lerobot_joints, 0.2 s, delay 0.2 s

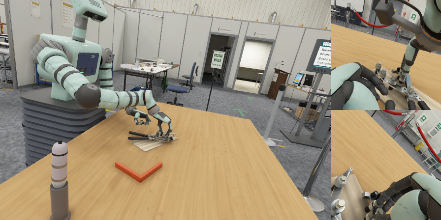R joints 68 37 -66 91 51 -86 105, 603 -84 51, 10 3 -99, 99 -10 10, 13, tips 13 27 105, 20 52 105, 5 52 105. L joints 17 3 -40 108 -10 -61 121, 482 -55 54, 44 -75 -50, -86 -51 0, 4, tips 15 -27 90, 15 -52 91, 5 -36 62. Torso joints 206. Base. Camera 739 -945 449, -16 94 -30, 97 21 14
{"right_j1.pos": 68.4, "right_j2.pos": 36.9, "right_j3.pos": -66.0, "right_j4.pos": 90.6, "right_j5.pos": 51.1, "right_j6.pos": -85.7, "right_j7.pos": 104.9, "right_grip.pos": 16, "right_thumb_x.pos": 12.8, "right_thumb_y.pos": 26.5, "right_thumb_z.pos": 104.5, "right_index_x.pos": 19.6, "right_index_y.pos": 52.2, "right_index_z.pos": 105.1, "right_middle_x.pos": 5.4, "right_middle_y.pos": 52.1, "right_middle_z.pos": 105.3, "left_j1.pos": 17.2, "left_j2.pos": 3.1, "left_j3.pos": -39.6, "left_j4.pos": 107.5, "left_j5.pos": -10.1, "left_j6.pos": -61.2, "left_j7.pos": 121.5, "left_grip.pos": 5, "left_thumb_x.pos": 15.0, "left_thumb_y.pos": -27.1, "left_thumb_z.pos": 90.2, "left_index_x.pos": 14.9, "left_index_y.pos": -51.6, "left_index_z.pos": 91.4, "left_middle_x.pos": 5.3, "left_middle_y.pos": -36.2, "left_middle_z.pos": 62.4, "t1.pos": 206.0, "forward.pos": 0.0, "left.pos": 0.0, "turn_left.pos": 0.0}

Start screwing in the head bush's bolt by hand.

{"right_j1.pos": 74.1, "right_j2.pos": 47.1, "right_j3.pos": -75.3, "right_j4.pos": 87.7, "right_j5.pos": 66.1, "right_j6.pos": -43.7, "right_j7.pos": 42.1, "right_grip.pos": 16, "right_thumb_x.pos": 12.9, "right_thumb_y.pos": 26.8, "right_thumb_z.pos": 104.7, "right_index_x.pos": 19.6, "right_index_y.pos": 52.2, "right_index_z.pos": 105.1, "right_middle_x.pos": 5.5, "right_middle_y.pos": 52.1, "right_middle_z.pos": 105.7, "left_j1.pos": 17.2, "left_j2.pos": 3.0, "left_j3.pos": -39.6, "left_j4.pos": 107.6, "left_j5.pos": -10.1, "left_j6.pos": -61.3, "left_j7.pos": 121.4, "left_grip.pos": 5, "left_thumb_x.pos": 15.0, "left_thumb_y.pos": -27.0, "left_thumb_z.pos": 90.3, "left_index_x.pos": 14.8, "left_index_y.pos": -51.6, "left_index_z.pos": 91.4, "left_middle_x.pos": 5.2, "left_middle_y.pos": -36.3, "left_middle_z.pos": 61.7, "t1.pos": 205.5, "forward.pos": -0.1, "left.pos": -0.1, "turn_left.pos": 0.0}
